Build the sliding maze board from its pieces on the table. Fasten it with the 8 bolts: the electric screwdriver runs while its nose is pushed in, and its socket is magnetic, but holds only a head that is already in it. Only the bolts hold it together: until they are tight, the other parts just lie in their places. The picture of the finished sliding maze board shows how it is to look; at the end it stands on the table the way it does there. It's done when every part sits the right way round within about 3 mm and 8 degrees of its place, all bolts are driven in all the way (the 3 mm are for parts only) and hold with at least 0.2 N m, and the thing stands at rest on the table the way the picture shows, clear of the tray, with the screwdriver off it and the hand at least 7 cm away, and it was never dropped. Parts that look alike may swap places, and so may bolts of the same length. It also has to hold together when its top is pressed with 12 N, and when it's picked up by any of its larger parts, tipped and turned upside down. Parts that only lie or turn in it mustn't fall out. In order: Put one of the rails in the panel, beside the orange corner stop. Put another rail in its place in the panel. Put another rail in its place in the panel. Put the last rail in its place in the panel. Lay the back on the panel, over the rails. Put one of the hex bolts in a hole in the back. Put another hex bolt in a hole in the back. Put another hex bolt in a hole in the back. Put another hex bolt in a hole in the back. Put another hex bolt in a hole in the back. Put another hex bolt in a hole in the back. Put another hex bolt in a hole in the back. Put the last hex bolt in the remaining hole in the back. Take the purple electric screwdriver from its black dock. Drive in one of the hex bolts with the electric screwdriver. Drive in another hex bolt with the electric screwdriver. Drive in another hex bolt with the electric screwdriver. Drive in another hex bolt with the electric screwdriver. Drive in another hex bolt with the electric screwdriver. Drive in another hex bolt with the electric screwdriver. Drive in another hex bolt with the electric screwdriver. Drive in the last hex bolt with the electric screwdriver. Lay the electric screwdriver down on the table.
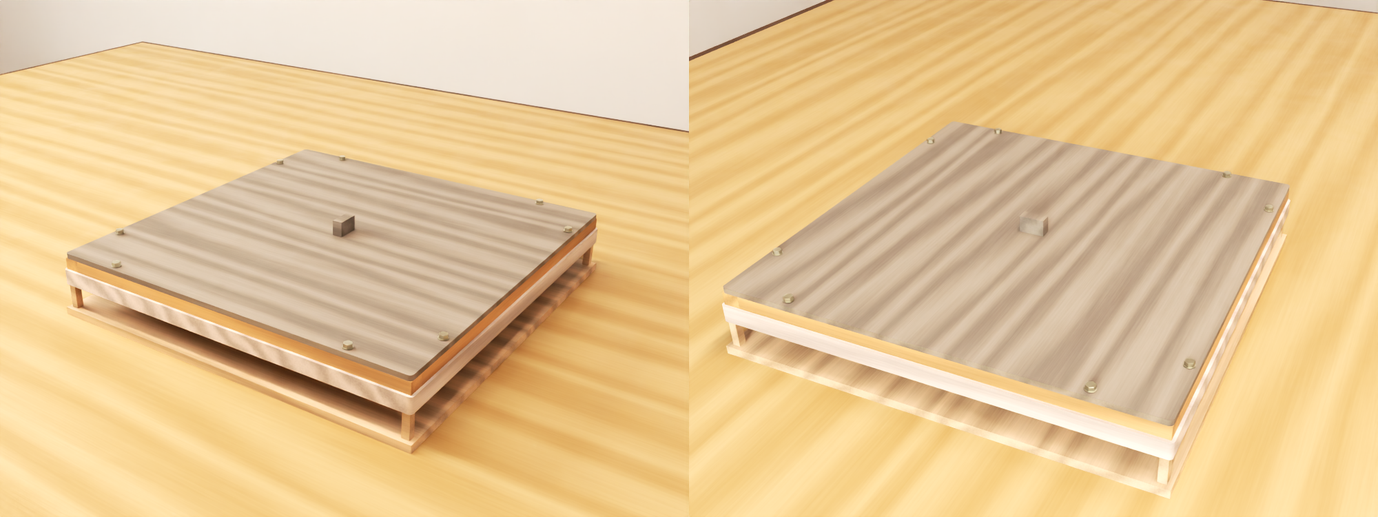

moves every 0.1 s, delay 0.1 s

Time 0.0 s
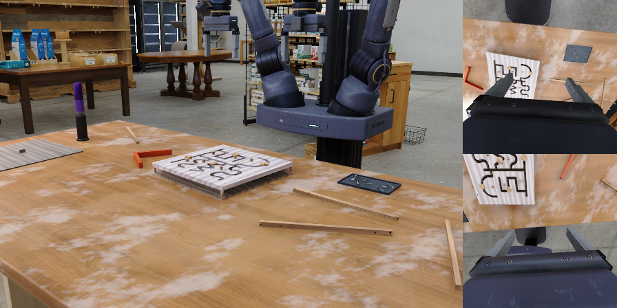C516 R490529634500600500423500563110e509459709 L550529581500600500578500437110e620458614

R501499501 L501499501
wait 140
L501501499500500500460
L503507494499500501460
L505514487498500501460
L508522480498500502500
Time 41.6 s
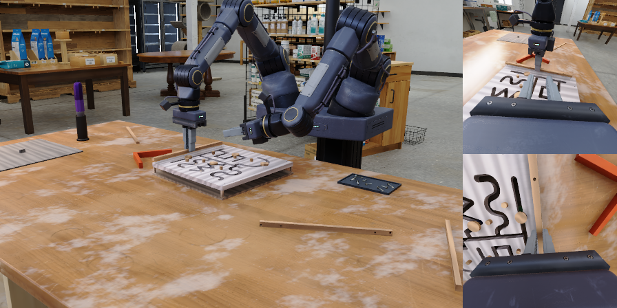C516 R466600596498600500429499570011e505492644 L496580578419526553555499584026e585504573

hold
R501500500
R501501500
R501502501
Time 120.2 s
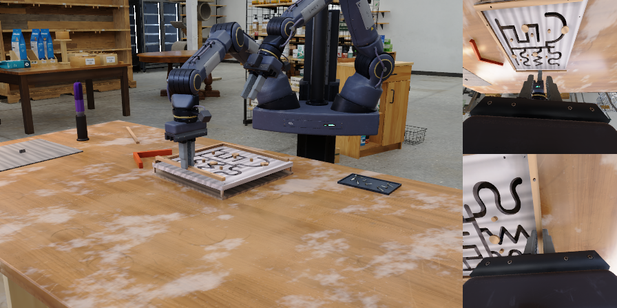C516 R469597545501600499430500428011e496513614 L510555579456584468560501420026e590466639

R500505502499499501500
R500505503
R501502504500500500500
R501501503
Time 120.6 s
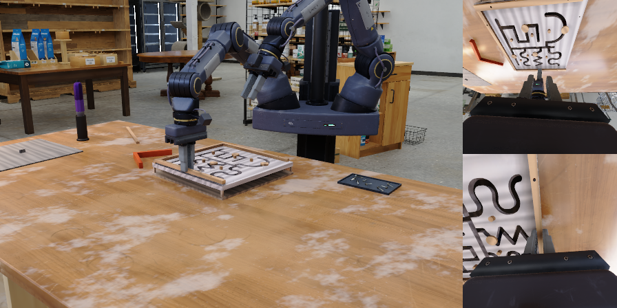C516 R469600545500600499431499428011e495512614 L510555579456584468560501420026e590466639

R501501502
R501501502
R501501501
R501501501
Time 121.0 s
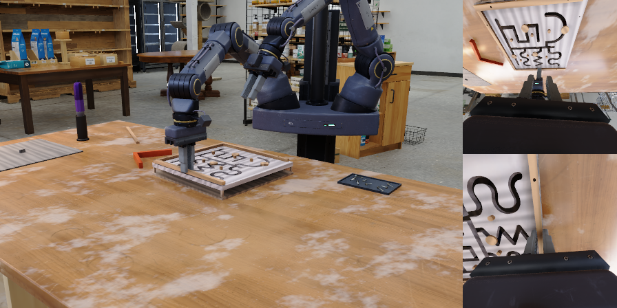C516 R469601546500600499431500428011e495513614 L510555579456584468560501420026e590466639

R501502501
hold
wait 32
R502501501
R502501502499500499500
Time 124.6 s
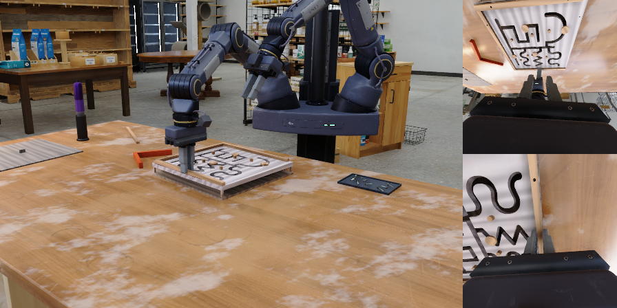C516 R468601546500600499431499428011e495513614 L510555579456584468560501420026e590466639

hold
R501501501
hold
R501500501
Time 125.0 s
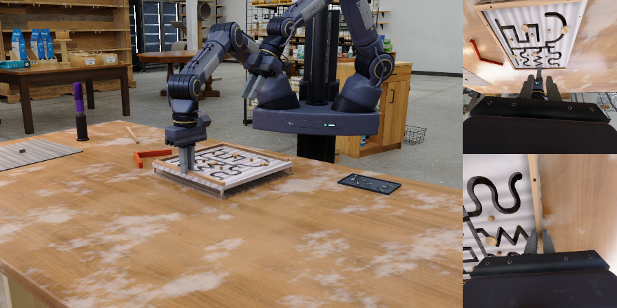C516 R469601546501600498430500428011e495513615 L510555579456584468560501420026e590466639

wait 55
R501500501500500500514
R501500501500500500510
hold
hold
R501498501
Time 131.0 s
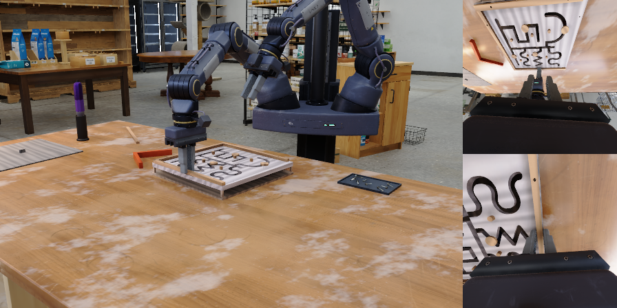C516 R469601546501600498430500428021e495513615 L510555578456584468560501420026e590466639

R501490501
R500481503
R495479514500503501500
R488481528500506502505e498467516
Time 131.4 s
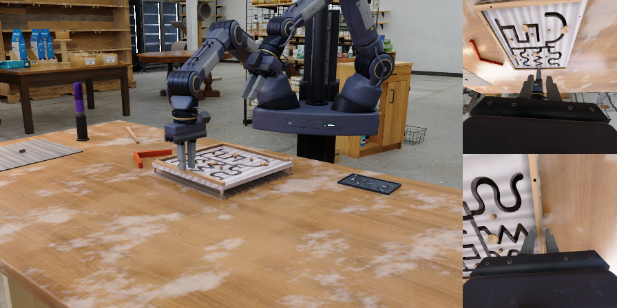C516 R468596547501600498430499429021e494507617 L510555578456584468560501420026e590466639

R483485539499510502500
R482491544498513502500
R481497547499515503500
R481501548499516503500
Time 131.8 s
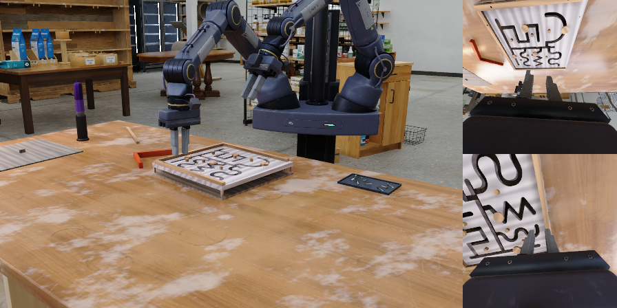C516 R460592564497600496419496441026e492491627 L510555579456584468560501420026e590465639

R481502549498517503500
R483501546498517503500
R483501545498517503500
R482502544497517503500e499488516
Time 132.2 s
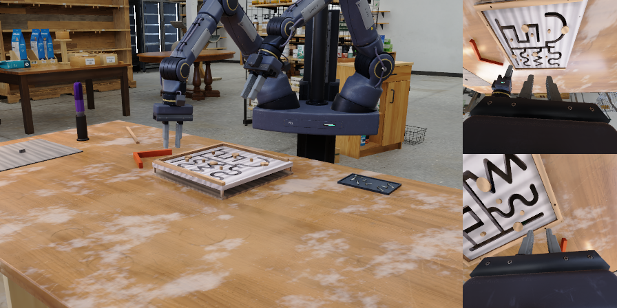C516 R452593585491600495407490464026e490482637 L510555579456584468560501420026e590465639

R482501543497518503500
R484500540497517503500
R483500541497517502500
R484501540497517502500
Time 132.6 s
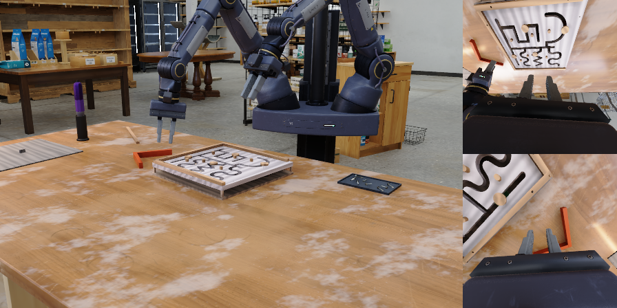C516 R443594603486599493402485491026e489477645 L510555579456584468560501420026e590466639

R484500539496518503500
R484499540496518503500
R483500540496518502500
R483501538495517502500
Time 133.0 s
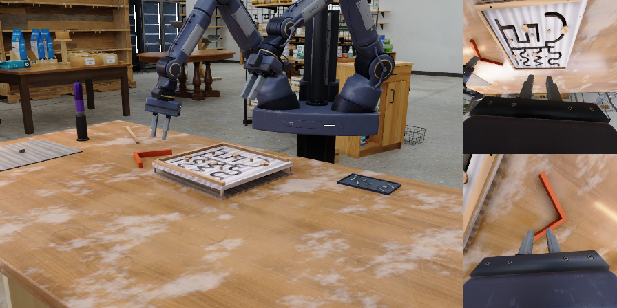C516 R436594620480598491403482518026e487474652 L510555579456584468560501420026e590466639

R484501539495517502500
R484501539495517502500
R483501539495517502500
R482501540494517502500
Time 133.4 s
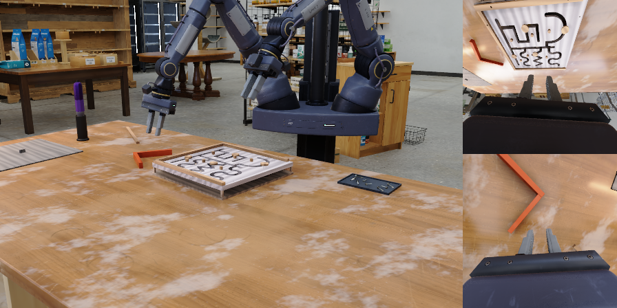C516 R428595637475596490412482545026e482473661 L510555579456584468560501420026e590466639

R482500541494517502500
R482499541494516502500
R482499543494516502500
R482500545493517502500
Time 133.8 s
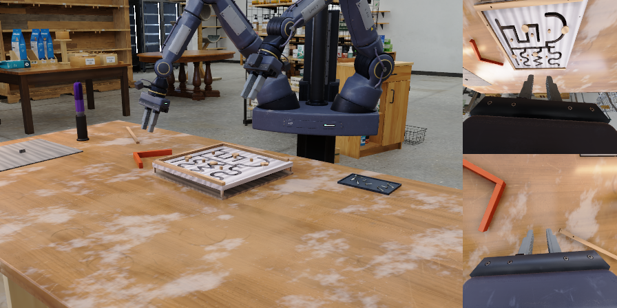C516 R419596655470595488427485567026e476473674 L510555579456584468560501420026e590466639

R480500547493517502500
R480501548493516502500
R479501549493515502500
R482501546493514501500
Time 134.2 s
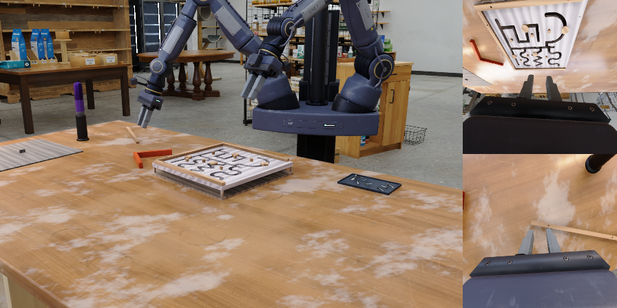C516 R410596676464592487447491584026e472476690 L510555579456584468560501420026e590466639

R484500542494512501500
R485501537496509501500
R488501529497507501500
R492501522497505500500
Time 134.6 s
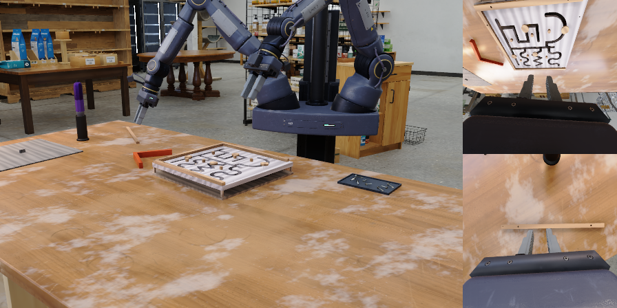C516 R402597693461591486461498592026e470479700 L510555579456584468560501420026e590466638

R496500514498503500500
R499499506
hold
hold
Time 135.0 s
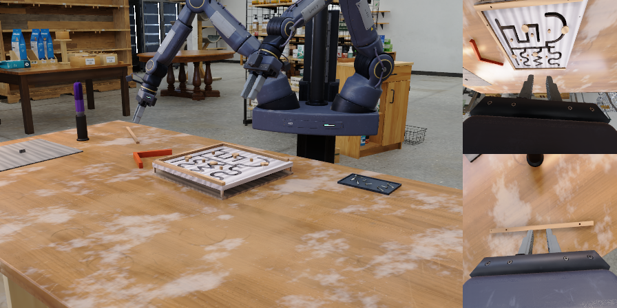C516 R400597698460590485465500594026e469480702 L510555579456584468560501420026e590466638

hold
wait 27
R501499501501498500500
R499500500504492499500
R497502499507486498500e493504488
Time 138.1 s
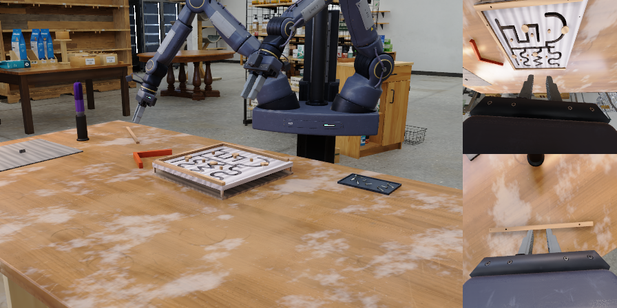C516 R400598698461591485460498591026e469481701 L510555579456584468560501420026e590466638

R498502499508484498500
R499501500508483498500
R499500501508483498500
R498500500508483498500
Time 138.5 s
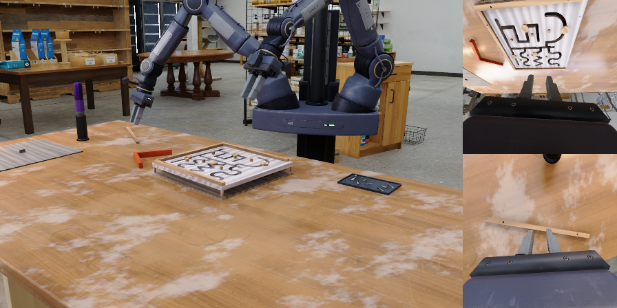C516 R399599697468594488438489578026e466482697 L510555579456584468560501420026e590466638

R499501499507483497500
R499501500507483497500
R499502501507483497500
R500502500506483498500
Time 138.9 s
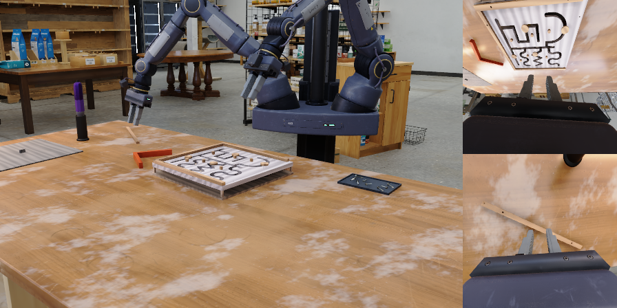C516 R398600697475596491419485557026e464484695 L510555579456584468560501420026e590466638

R500502500505483497500
R500502500505483497500
R499501500505482497500
R500501500505482497500
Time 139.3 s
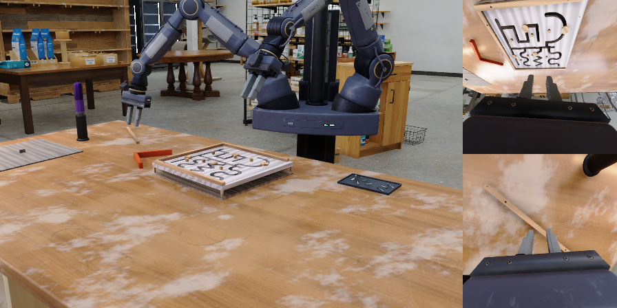C516 R397601697482598493407485532026e462487695 L510555579456584468560501420026e590466638

R501502501505482496500
R501502501504483496500
R500502501504483496500
R501503501503482496500
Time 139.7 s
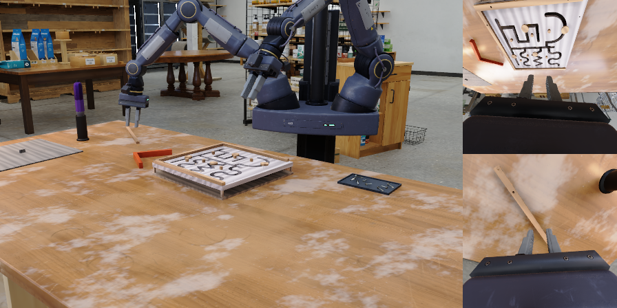C516 R397602697489599496401490505026e460490695 L510555579456584468560501420026e590466638

R501503500503482497500
R501503501503483497500
R501503500503482496500
R500504501502484496500
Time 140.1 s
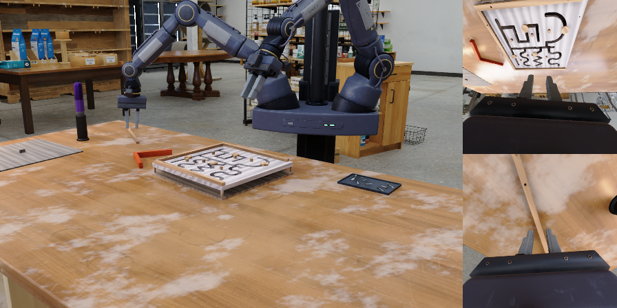C516 R397604697496600498403496478026e458493695 L510555579456584468560501420026e590466638

R501507500501487497500
R501510501501492498500
R501513501
R501513500
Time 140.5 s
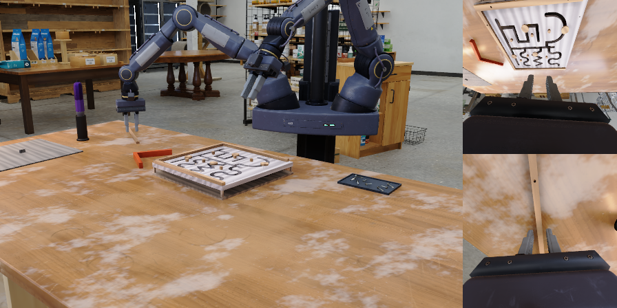C516 R397609697500600499406500465026e456497695 L510555579456584468560501420026e590466638

R501507500
hold
hold
hold
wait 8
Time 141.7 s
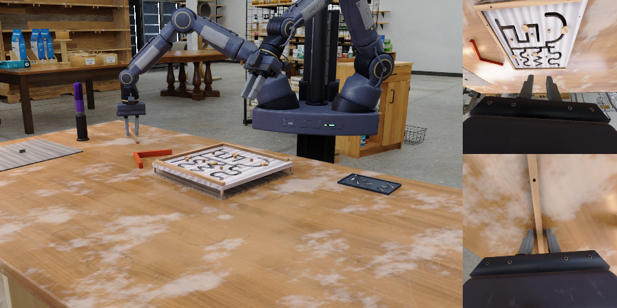C516 R397611697500600500406499465026e455498695 L510555579456584468560501420026e590466638

hold
hold
R501499501500499500474
hold
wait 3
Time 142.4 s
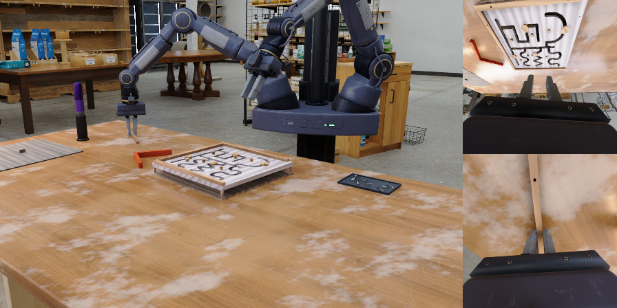C516 R397611697500600500407500464011e455498695 L510555579456584468560501420026e590466638

hold
R501495500 L504500498500501499500
R502486500 L509501491500504499500
R505476497 L516502483500508498500
R512470489500498500500 L523504476501512497500
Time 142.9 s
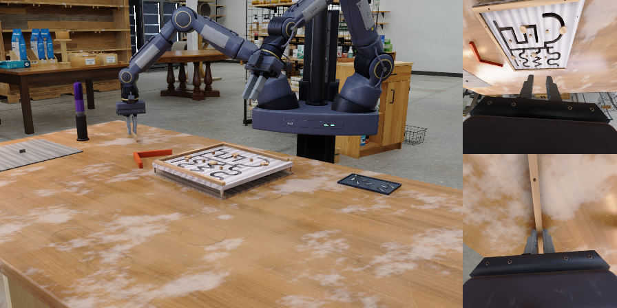C516 R397607697500600500407499464011e457495695 L512555576456585470557500418026e593466633

R519471479500495500500 L527504473501515497500
R526480469500492500500 L526504474501517497500
R530488463499489499500 L523504475501518497500
R533492461499488499500 L522504477502518498500e518515470
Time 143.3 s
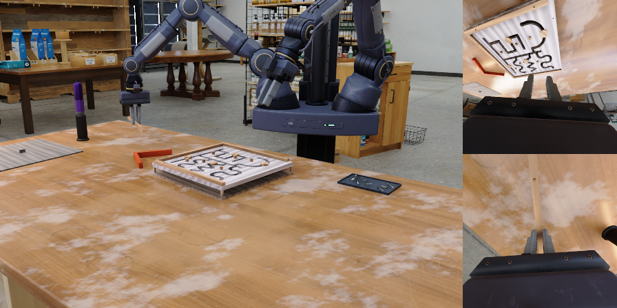C516 R406597686499600500410499456011e465483691 L523557564455587481536499407026e605470617

R535495459500487500500 L522504477502518499500
R535496460500486500500 L522504478501518499500
R534497460500484500500 L522503478500519500500
R533497461500484500500 L520503479501519501500
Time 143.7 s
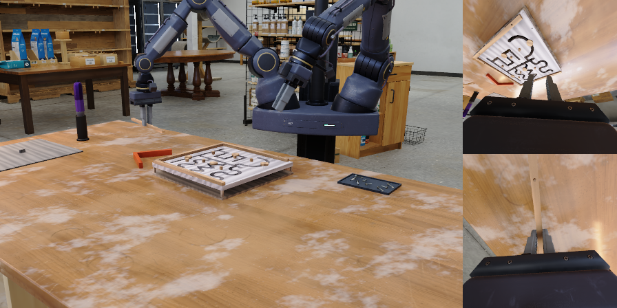C516 R421595668500600499421499438011e471477685 L532559554454588496509500400026e612478606

R534497460500484500500 L520504478501518501500
R534496460499484500500 L521504477501518502500
R534496461499483499500 L522503476501518503500
R534496461500482500500 L523503475500517503500
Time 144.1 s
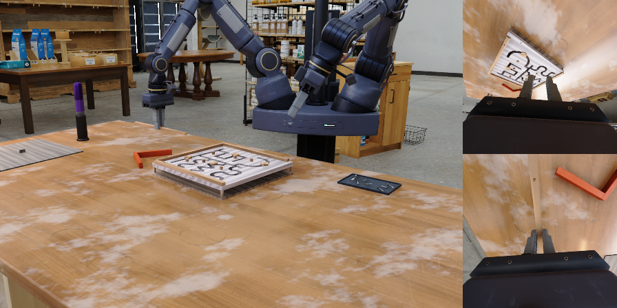C516 R436594650500600499439499421011e475474680 L541561543452587511480502402026e616489595

R535496459500482500500 L524503474500516504500
R533496461500483500500 L522503477500514504500
R533496461500482500500 L519504481500511503500
R532495463499482500500 L514503486500507502500
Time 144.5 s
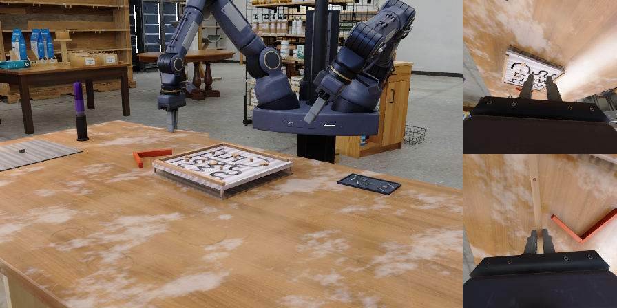C516 R450593632500600500463500407011e477473674 L551563532452585523458500409026e616503587

R533496463499482499500 L511502491500504501500
R533497462500482499500 L506500497
R532498460500481500500 L502499500500501500500
R533498460500481500500
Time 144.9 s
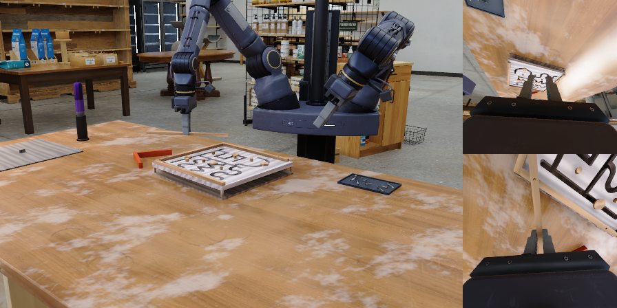C516 R465591615501600499490500400011e478474665 L554564529452584525453500412026e615508585

R534497460499482500500 L500500501
R534497461499482500500
R535497462500482500500
R535496461500482500500
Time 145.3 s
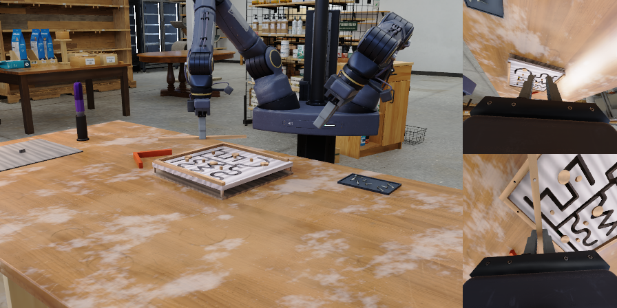C516 R479591598501600499519499402011e480478653 L554564529452584526453500412026e615508585

R534496462499484500500
R533497461499484500500
R533497460500484500500
R532497461500485500500
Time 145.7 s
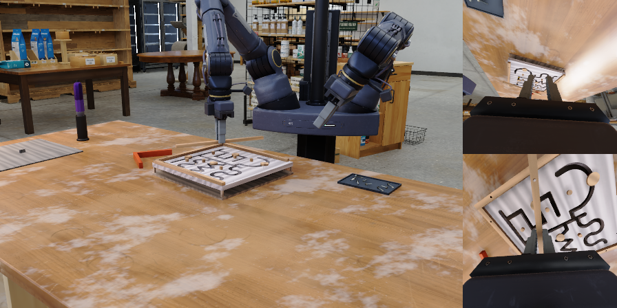C516 R494589580501600500543499410011e484484641 L554564529452584526453500412026e615508585

R534497460499485500500
R535497460499486500500
R534498462499488501500
R531501464499489500500
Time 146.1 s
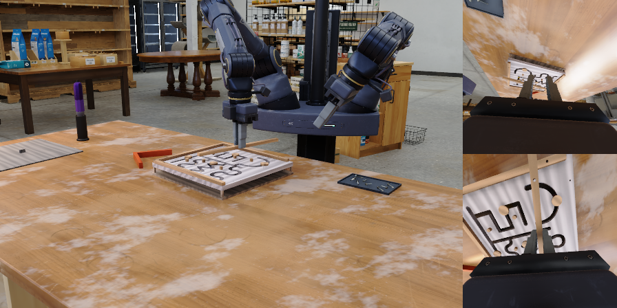C516 R509588563501600500562499421011e491492627 L554564529452584526453500412026e615508585

R527505468500491500500
R520511476500494500500
R514515485499496500500
R507516493
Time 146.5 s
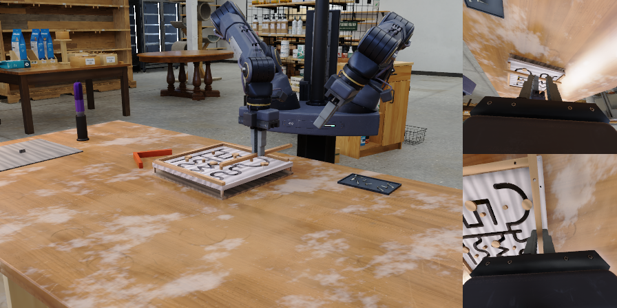C516 R519592550501600500571499429011e498501618 L554564528452584526453500412026e615508585

R502512499
R500506501
hold
hold
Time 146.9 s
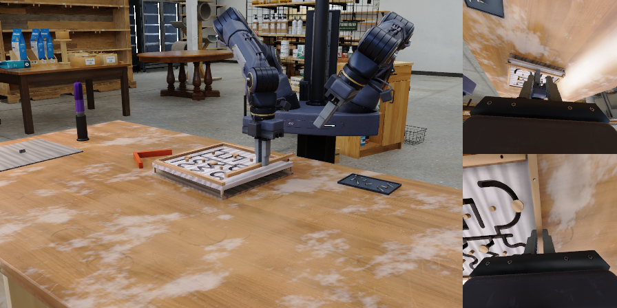C516 R520597549501600499571499430011e499503616 L554564529452584526453500412026e615508585

hold
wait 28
R499502501501499500500
R498507501
R498509501
